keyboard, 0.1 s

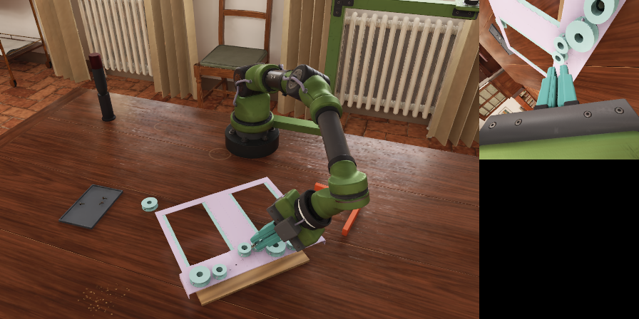R 33 594 559, -64 74 21, 58 64 -50, 6. Camera 1478, -1 58 81, 100 1 0

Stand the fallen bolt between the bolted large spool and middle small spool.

> d1 w1 i5 q4 j1
